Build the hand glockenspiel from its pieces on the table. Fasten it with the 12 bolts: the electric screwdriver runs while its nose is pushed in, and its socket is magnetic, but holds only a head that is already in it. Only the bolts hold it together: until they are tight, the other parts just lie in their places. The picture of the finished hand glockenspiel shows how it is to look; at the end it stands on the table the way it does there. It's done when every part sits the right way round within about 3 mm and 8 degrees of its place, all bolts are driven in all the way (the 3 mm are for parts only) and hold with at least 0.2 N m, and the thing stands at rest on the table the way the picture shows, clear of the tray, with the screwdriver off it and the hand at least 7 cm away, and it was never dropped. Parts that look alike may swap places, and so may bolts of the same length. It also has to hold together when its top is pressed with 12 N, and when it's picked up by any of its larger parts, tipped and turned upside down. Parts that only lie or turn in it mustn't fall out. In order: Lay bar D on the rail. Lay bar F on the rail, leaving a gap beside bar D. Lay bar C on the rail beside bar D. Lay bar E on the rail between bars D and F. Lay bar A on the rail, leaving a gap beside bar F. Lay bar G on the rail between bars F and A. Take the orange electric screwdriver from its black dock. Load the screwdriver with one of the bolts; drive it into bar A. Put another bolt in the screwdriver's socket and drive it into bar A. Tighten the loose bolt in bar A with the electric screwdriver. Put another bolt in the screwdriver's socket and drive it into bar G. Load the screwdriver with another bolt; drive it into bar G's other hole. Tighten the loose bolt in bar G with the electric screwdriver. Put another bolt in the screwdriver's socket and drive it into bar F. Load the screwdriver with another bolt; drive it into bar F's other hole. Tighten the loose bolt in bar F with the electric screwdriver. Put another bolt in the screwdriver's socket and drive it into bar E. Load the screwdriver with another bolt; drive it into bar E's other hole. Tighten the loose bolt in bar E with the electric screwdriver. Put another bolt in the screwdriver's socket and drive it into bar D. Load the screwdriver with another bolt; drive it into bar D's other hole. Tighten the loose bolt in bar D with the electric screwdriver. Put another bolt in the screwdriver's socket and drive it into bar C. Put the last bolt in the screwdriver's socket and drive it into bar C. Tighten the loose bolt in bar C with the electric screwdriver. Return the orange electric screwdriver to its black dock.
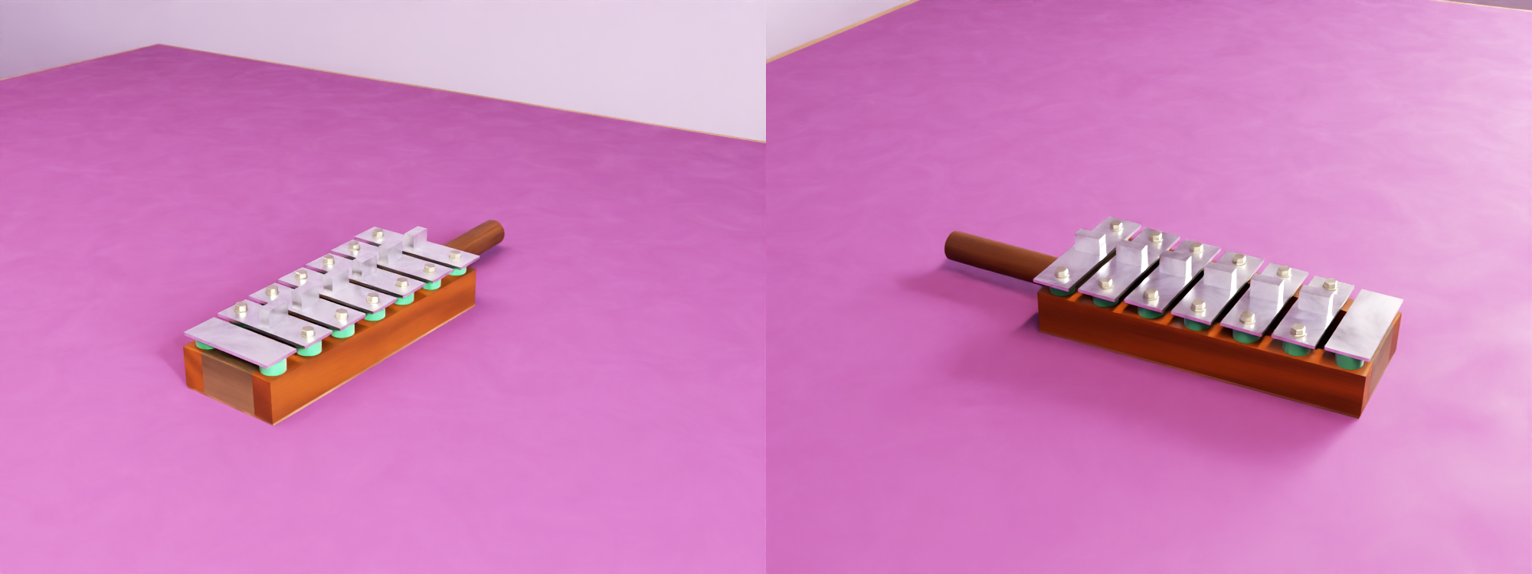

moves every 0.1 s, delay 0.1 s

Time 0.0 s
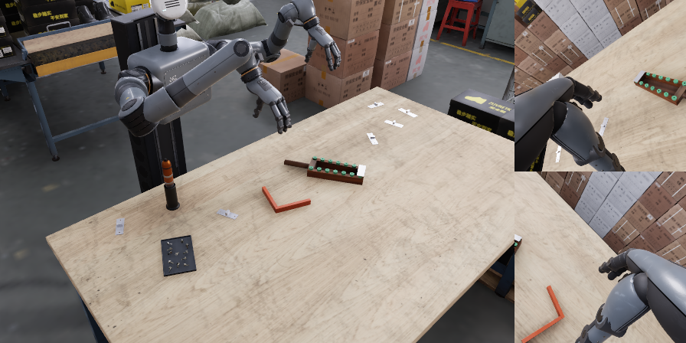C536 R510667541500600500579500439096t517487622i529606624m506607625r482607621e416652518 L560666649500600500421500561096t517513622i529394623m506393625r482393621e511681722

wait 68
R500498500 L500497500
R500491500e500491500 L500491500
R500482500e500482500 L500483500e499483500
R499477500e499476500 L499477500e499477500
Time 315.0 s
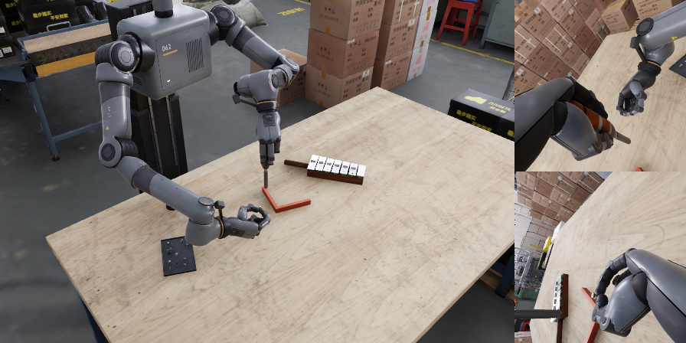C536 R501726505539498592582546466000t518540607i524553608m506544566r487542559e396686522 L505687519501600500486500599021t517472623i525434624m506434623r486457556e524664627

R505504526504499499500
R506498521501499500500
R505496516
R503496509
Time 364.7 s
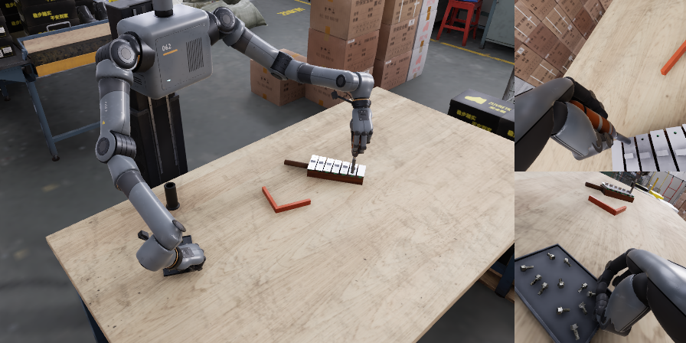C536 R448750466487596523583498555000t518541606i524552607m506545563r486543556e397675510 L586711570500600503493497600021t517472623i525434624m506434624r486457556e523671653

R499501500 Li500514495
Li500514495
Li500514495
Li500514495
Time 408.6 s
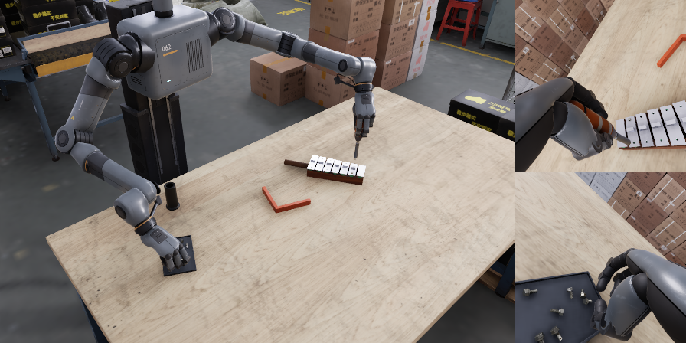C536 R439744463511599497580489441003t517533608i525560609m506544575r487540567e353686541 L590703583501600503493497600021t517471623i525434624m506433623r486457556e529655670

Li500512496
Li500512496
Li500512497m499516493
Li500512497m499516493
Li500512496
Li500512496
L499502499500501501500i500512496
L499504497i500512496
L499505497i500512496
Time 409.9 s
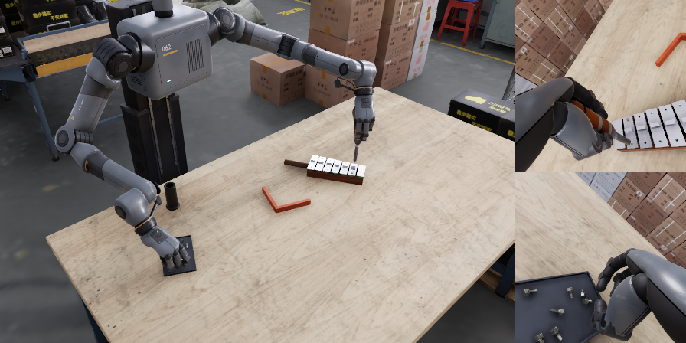C536 R439744463511599497580489441003t517533608i525560609m506544575r487540567e353686541 L590707583500600503494497600021t517471623i525434624m506433624r486457556e528657669

L499503500i500512496
Li500512496
L500500500t504470488i500512496
L500500500i500512496
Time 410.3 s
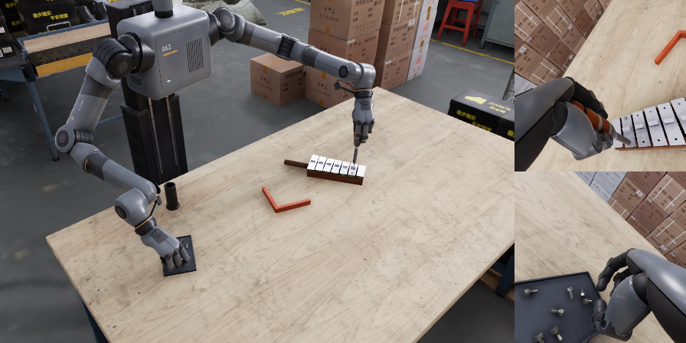C536 R439744463511599497580489441003t517533608i525560609m506544575r487540567e353686541 L590708583500600503494497600021t517471623i525434624m506433623r486457556e528657668

Li500512496
Li500512497m499516493
Li500512497m499516493
L500499500i500512496
L500500500i500512496
Li500512496
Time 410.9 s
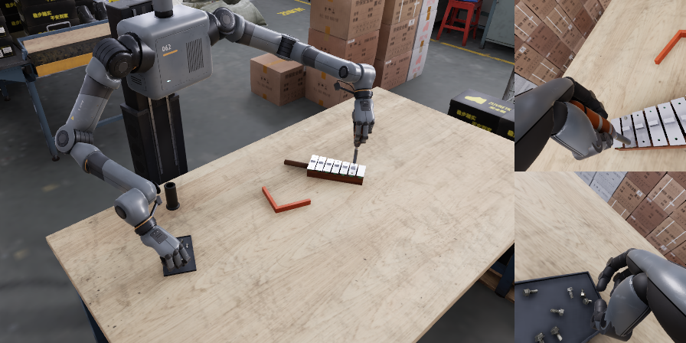C536 R439744463511599497580489441003t517533608i525560609m506544575r487540567e353686541 L590709583500600503494497600021t517471623i525434624m506433623r486457556e528658668

L500500501i500512496
L499500501i500512496
Li500512496
L498499500i500512497m499516493
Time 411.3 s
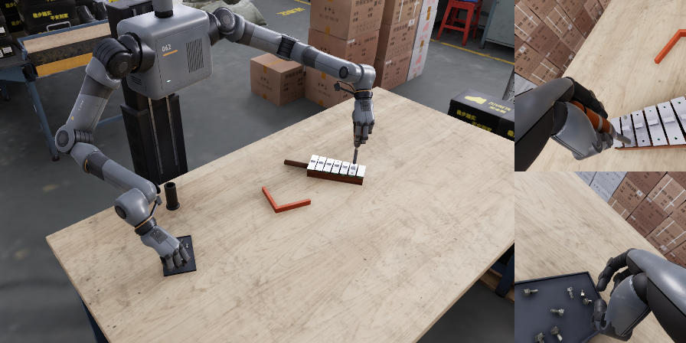C536 R439744463511599497580489441003t517533608i525560609m506544575r487540567e353686541 L590709583500600503494497600021t517471623i525434624m506433623r486457556e528658669

L499499499i500512497m499516493
L500500498i500512497m499516493
L501500499i500512496
Li500512496
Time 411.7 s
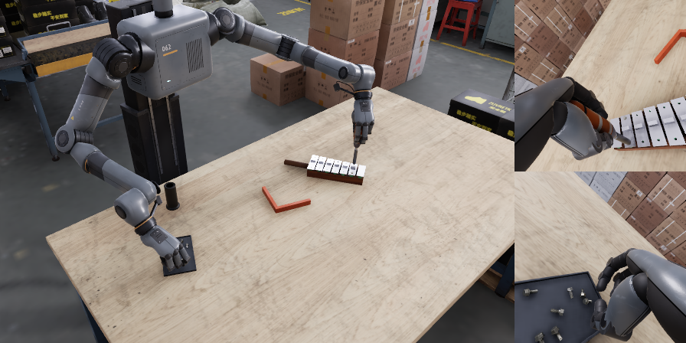C536 R439744463511599497580489441003t517533608i525560609m506544575r487540567e353686541 L589710582500600503494497600021t517471623i525434624m506433624r486457556e528658668

L501499501i500512496
L500499502i500512496
L499500502i500512496
L499500500i500512496
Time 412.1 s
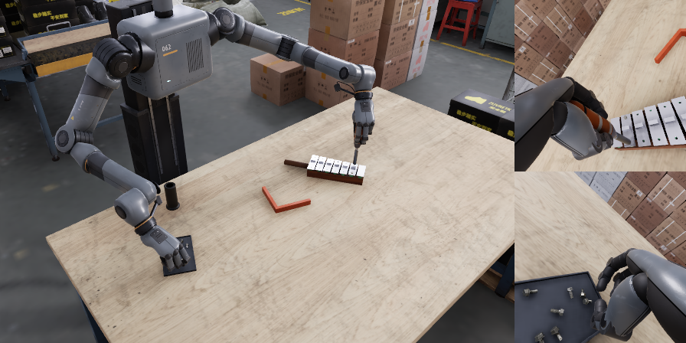C536 R439744463511599497580489441003t517533608i525560609m506544575r487540567e353686541 L590710583500600503494497600021t517471623i525434624m506433623r486457556e528658668

Li500512497m499516493
Li500512497m499516493
L500499500i500512497m499516493
L500500500i500512496
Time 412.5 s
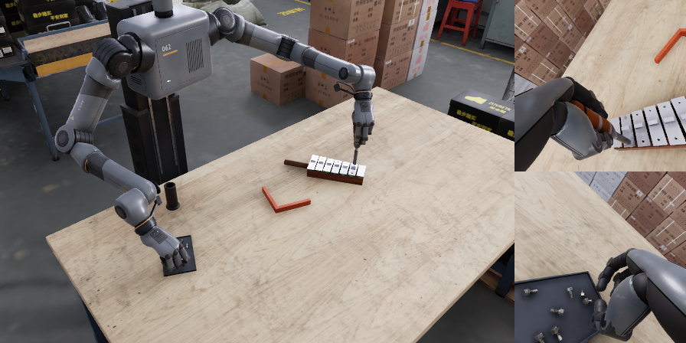C536 R439744463511599497580489441003t517533608i525560609m506544575r487540567e353686541 L590710583500600503494497600021t517471623i525434624m506433623r486457556e528658668

Li500512496
Li500512496
Li500512496
Li500512496
Li500512496
Li500512497m499516493
L500500499i500512497m499516493
Li500512497m499516493
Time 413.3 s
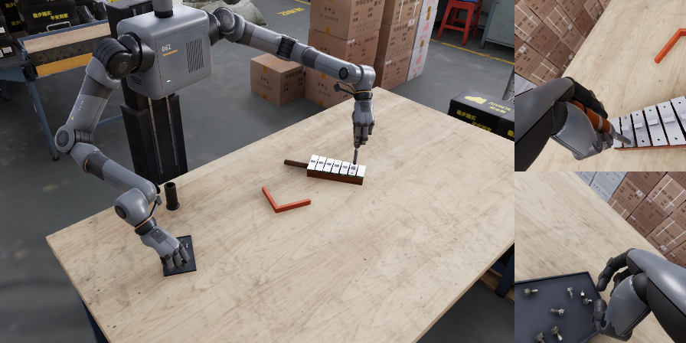C536 R439744463511599497580489441003t517533608i525560609m506544575r487540567e353686541 L590710583500600503494497600021t517471623i525434624m506433623r486457556e528658668

L501499500i500512496
L501499501i500512496
L500499501i500512496
L499499501i500512496
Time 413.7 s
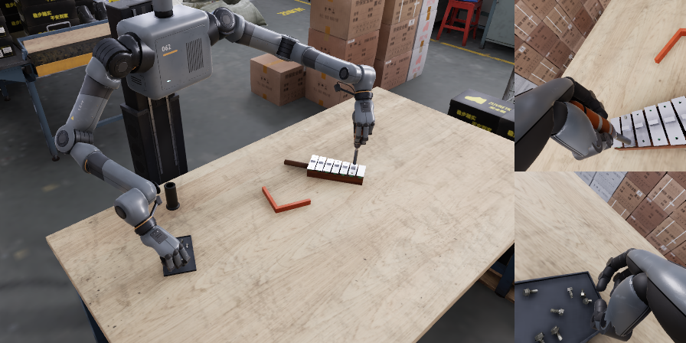C536 R439744463511599497580489441003t517533608i525560609m506544575r487540567e353686541 L590710583500600503494497600021t517471623i525434624m506433623r486457556e528658668

Li500512496
L499499500i500512496
L499499499i500512496
Li500512497m499516493
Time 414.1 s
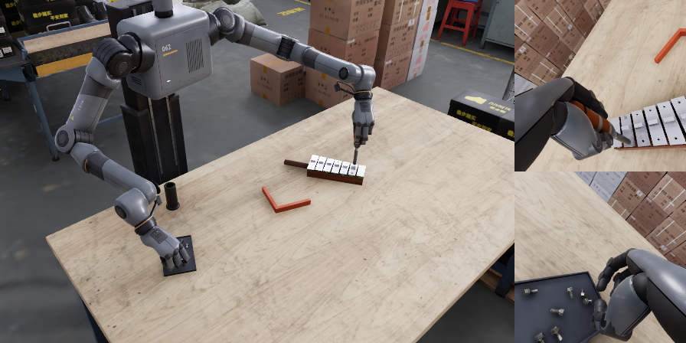C536 R439744463511599497580489441003t517533608i525560609m506544575r487540567e353686541 L590710583500600503494497600021t517471623i525434624m506433623r486457556e528658668

L500499499i500512497m499516493
L500500500i500512496
L500500501i500512496
Li500512496
Li500512496
Li500512496
Lt503470488i500512496
Li500512497m499516493
Li500512497m499516493
Li500512497m499516493e485534483
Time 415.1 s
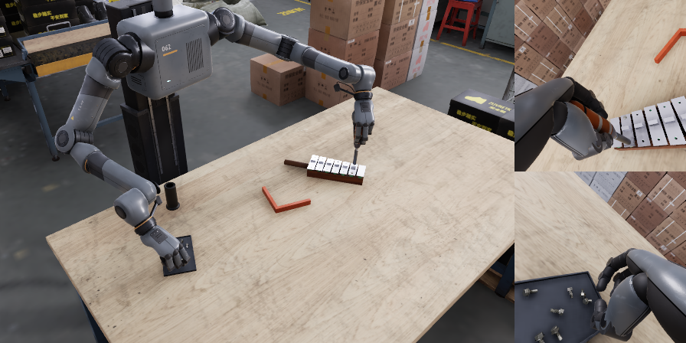C536 R439744463511599497580489441003t517533608i525560609m506544575r487540567e353686541 L590710583500600503494497600021t517471623i525434624m506433623r486457556e528658668

Li500512496
Li500512496
Li500512496
L500500500i500512496
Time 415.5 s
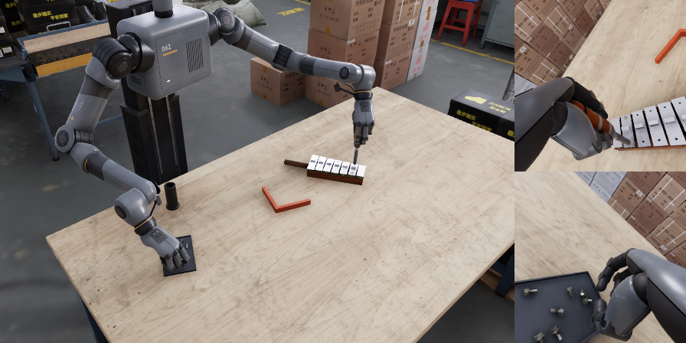C536 R439744463511599497580489441003t517533608i525560609m506544575r487540567e353686541 L590710583500600503494497600021t517471623i525434624m506433623r486457556e524667664

Li500512496
Li500512496
Li500512497m499516493
Li500512497m499516493
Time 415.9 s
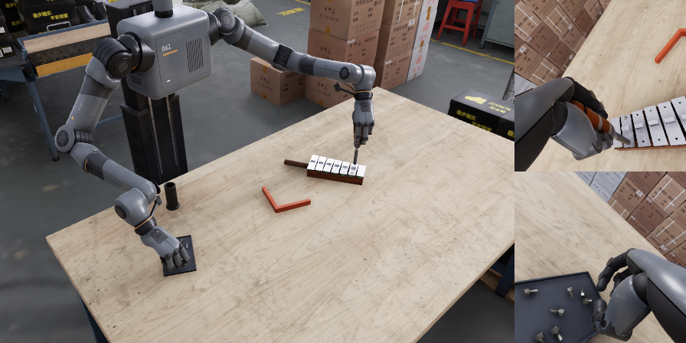C536 R439744463511599497580489441003t517533608i525560609m506544575r487540567e353686541 L590710583500600503494497600021t517471623i525434624m506433623r486457556e524667664

Li500512496
Li500512496
Li500512496
Li500512496
Li500512496
Li500512496
Li500512497m499516493
Li500512497m499516493
Li500512496
Li500512496
Li500512496
Li500512496
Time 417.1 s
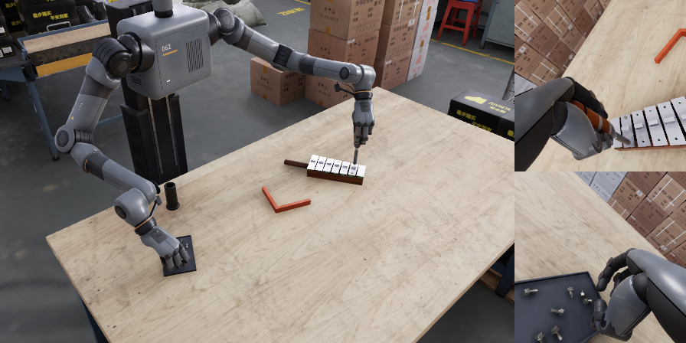C536 R439744463511599497580489441003t517533608i525560609m506544575r487540567e353686541 L590710583500600503494497600021t517471623i525434624m506433623r486457556e524667664

Li500512496
Lt504470488i500512496
Li500512497m499516493
Li500512497m499516493
Li500512496
Li500512496
Li500512496
Li500512496
Li500512496
Li500512496
Li500512497m499516493
Li500512497m499516493
Li500512496
Li500512496
Li500512496
L500499501i500512496
L499498501i500512496
Li500512496
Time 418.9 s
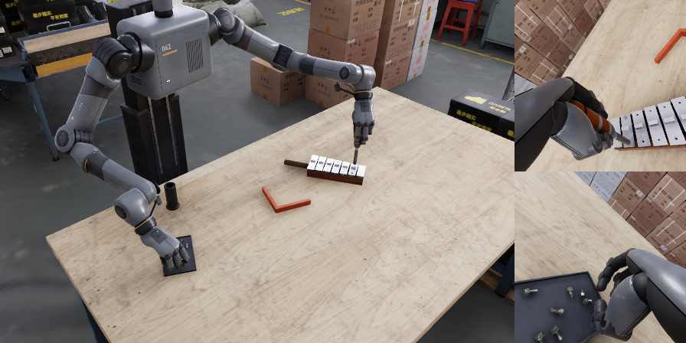C536 R439744463511599497580489441003t517533608i525560609m506544575r487540567e353686541 L590710583500600503494497600021t517471623i525434624m506433624r486457556e524667664

Li500512496
Li500512496
Li500512497m499516493
L500500500i500512497m499516493
Li500512496
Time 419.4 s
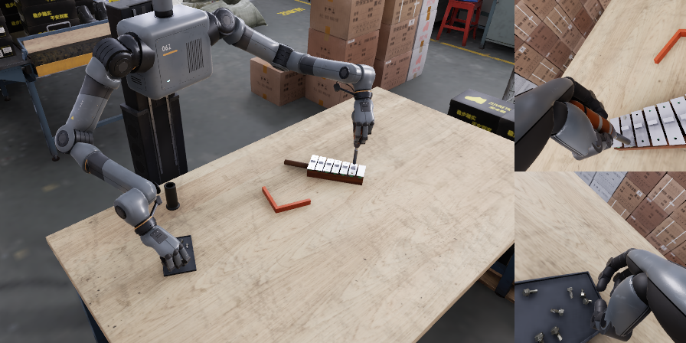C536 R439744463511599497580489441003t517533608i525560609m506544575r487540567e353686541 L590710583500600503494497600021t517471623i525434624m506433624r486457556e524667664

L499500500i500512496
Li500512496
L500500501i500512496
L500500501i500512496
L499500500i500512496
Li500512497m499516493
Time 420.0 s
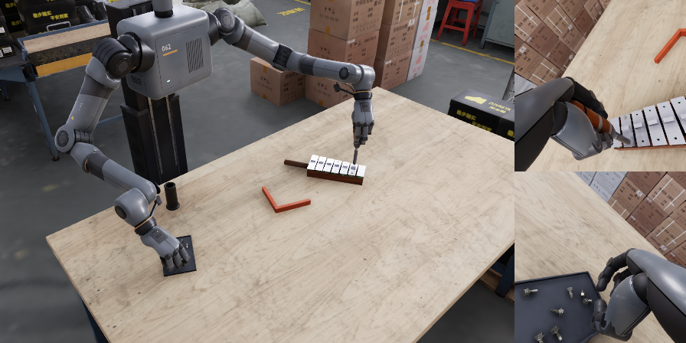C536 R439744463511599497580489441003t517533608i525560609m506544575r487540567e353686541 L589710583500600503494497600021t517471623i525434624m506433623r486457556e524667664

L499499499i500512497m499516493
L500499499i500512497m499516493
L501500500i500512496
L501499501i500512496
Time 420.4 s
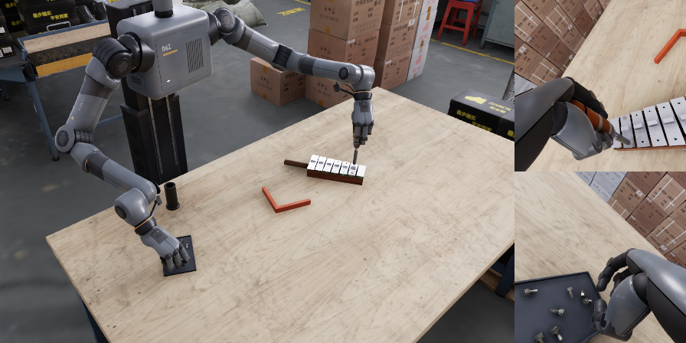C536 R439744463511599497580489441003t517533608i525560609m506544575r487540567e353686541 L589710583500600503494497600021t517471623i525434624m506433624r486457556e524667664

L500499502i500512496
Li500512496
L499499501i500512496
L498499500i500512496
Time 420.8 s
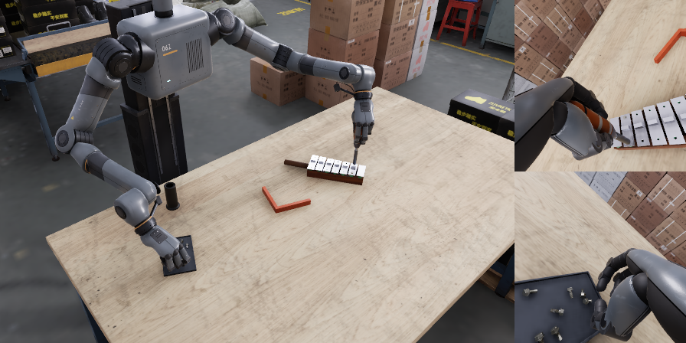C536 R439744463511599497580489441003t517533608i525560609m506544575r487540567e353686541 L590710583500600503494497600021t517471623i525434624m506433624r486457556e524667664

Li500512496
L500500499i500512496
L501500500i500512497m499516493
Li500512497m499516493
